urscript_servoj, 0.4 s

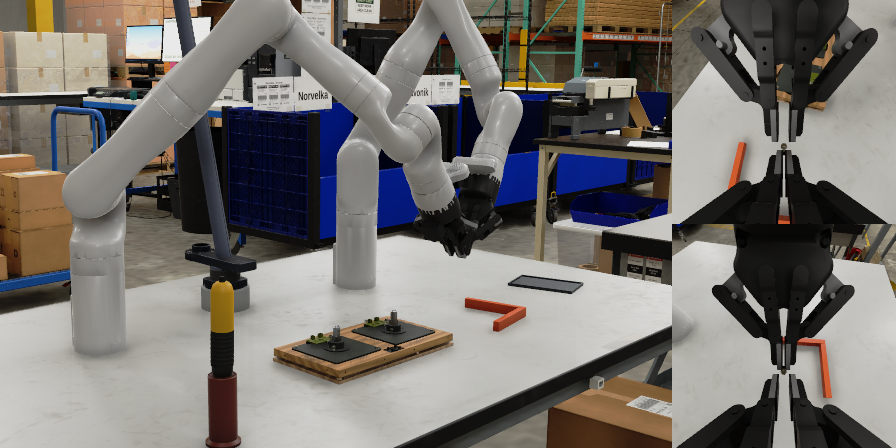R joints 45 45 5 84 -60 47 -76, 407 235 919, -17 65 -74, 97 26 0, 11. L joints -45 25 -26 127 -40 41 129, 394 286 910, 15 -57 -81, -97 -26 1, 2. Camera 1469 -1156 1275, -69 70 -18, 71 71 1
servoj([0.7866, 0.7800, 0.0822, 1.4672, -1.0536, 0.8231, -1.3242]) # right
rq_move(222) # right
servoj([-0.7844, 0.4433, -0.4582, 2.2232, -0.6952, 0.7136, 2.2439]) # left
rq_move(249) # left

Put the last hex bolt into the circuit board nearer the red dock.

servoj([0.7930, 0.7919, 0.0791, 1.4582, -1.0569, 0.8212, -1.3320]) # right
rq_move(255) # left
